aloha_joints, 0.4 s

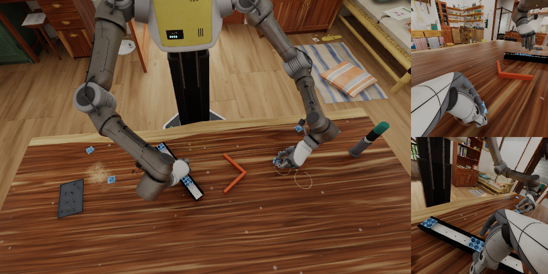R joints 61 27 -62 65 108 -91 -72, 589 -94 72, -28 -15 -95, -53 85 2, 24, tips 15 22 122, 17 78 124, 7 47 80, -11 43 71. L joints 13 44 -11 87 88 -67 -14, 560 350 13, -28 -50 -82, -89 46 2, 0, tips 18 -43 122, 19 -61 123, 7 -47 69, -10 -45 62. Torso joints 764. Base. Camera 975 4 869, -56 4 -83, 10 99 -2
[0.230, 0.773, -0.197, 1.512, 1.531, -1.165, -0.245, 0.00, 0.018, -0.043, 0.122, 0.019, -0.061, 0.123, 0.007, -0.047, 0.069, -0.010, -0.045, 0.062, 1.071, 0.477, -1.084, 1.134, 1.889, -1.582, -1.259, 0.23, 0.015, 0.022, 0.122, 0.017, 0.078, 0.124, 0.007, 0.047, 0.080, -0.011, 0.043, 0.071, 0.764, 0.000, 0.000, 0.000]

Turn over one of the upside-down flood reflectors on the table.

[0.228, 0.779, -0.194, 1.526, 1.533, -1.168, -0.234, 0.00, 0.019, -0.051, 0.119, 0.020, -0.055, 0.120, 0.007, -0.048, 0.068, -0.011, -0.046, 0.060, 1.071, 0.477, -1.084, 1.135, 1.889, -1.582, -1.259, 0.23, 0.016, 0.022, 0.122, 0.017, 0.078, 0.124, 0.007, 0.047, 0.079, -0.011, 0.043, 0.071, 0.764, 0.000, 0.000, 0.000]
